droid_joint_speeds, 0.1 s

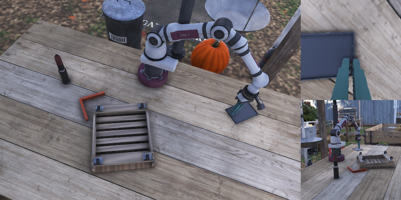R joints -82 54 77 -24 62 -148, 90 468 37, 9 -8 -99, 62 -78 12, 6. Camera 806 200 986, -54 -13 -83, -33 94 7

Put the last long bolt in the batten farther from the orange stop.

[0.09, -0.32, 0.64, -0.47, -0.50, 0.97, 1.00]
